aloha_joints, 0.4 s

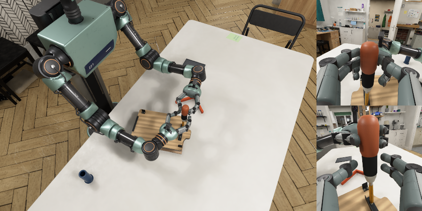R joints 32 4 66 91 -81 9, 631 -38 213, 19 98 -2, 98 -19 -1, 44, tips 0 -31 145, 12 30 147, -12 30 147. L joints 35 -4 68 84 -80 15, 633 -27 260, 16 -99 -1, -99 -16 2, 27, tips 0 22 145, 12 -22 146, -12 -22 146. Torso joints 671. Base. Camera 829 -524 1088, -32 46 -83, 86 51 -5
[0.619, -0.073, 1.195, 1.460, -1.394, 0.270, 0.22, 0.000, 0.022, 0.145, 0.012, -0.022, 0.146, -0.012, -0.022, 0.146, 0.564, 0.063, 1.145, 1.584, -1.407, 0.154, 0.35, 0.000, -0.031, 0.145, 0.012, 0.030, 0.147, -0.012, 0.030, 0.147, 0.671, 0.000, 0.000, 0.000]

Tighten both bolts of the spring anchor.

[0.617, -0.073, 1.186, 1.462, -1.393, 0.258, 0.10, 0.000, -0.011, 0.128, 0.012, 0.005, 0.134, -0.012, 0.002, 0.136, 0.564, 0.063, 1.126, 1.587, -1.407, 0.135, 0.29, 0.000, -0.027, 0.146, 0.012, 0.025, 0.147, -0.012, 0.024, 0.147, 0.671, 0.000, 0.000, 0.000]
